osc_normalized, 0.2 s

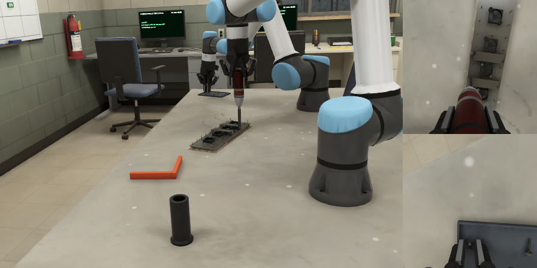R 597 -744 31, 11 -4 -99, -93 36 -12, 12. L 354 -47 197, 0 -1 -100, 98 -17 0, 36. Camera 209 1367 463, 19 -93 -31, -98 -18 -5

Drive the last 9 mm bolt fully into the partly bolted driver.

[0.000, 0.002, -0.013, 0.000, 0.000, 0.000, 0.72, 0.000, 0.000, -0.005, 0.000, 0.000, 0.000, 0.38]
